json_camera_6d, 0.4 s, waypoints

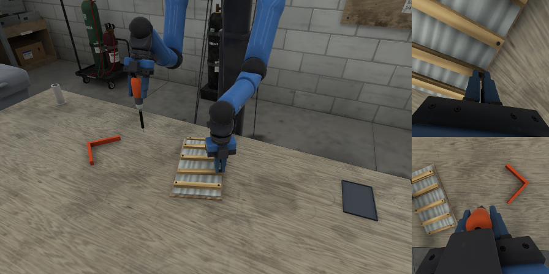R -247 -157 960, -12 96 25, -97 -17 19, 39. L 48 108 927, 0 81 58, 98 -10 14, 10. Base. Camera 665, 1 -82 -58
{"right": {"position": [-0.247, -0.157, 0.960], "rotation": [-0.227, 0.223, -0.948, -0.967, -0.170, 0.191], "gripper": 0.039}, "left": {"position": [0.048, 0.108, 0.927], "rotation": [-0.173, -0.572, 0.801, 0.985, -0.100, 0.141], "gripper": 0.010}, "base": [0.000, 0.000, 0.000]}

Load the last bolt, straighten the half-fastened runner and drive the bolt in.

{"right": {"position": [-0.247, -0.158, 0.960], "rotation": [-0.238, 0.214, -0.947, -0.964, -0.168, 0.204], "gripper": 0.001}, "left": {"position": [0.048, 0.108, 0.927], "rotation": [0.063, -0.580, 0.812, 0.998, 0.036, -0.051], "gripper": 0.010}, "base": [0.000, 0.000, 0.000]}
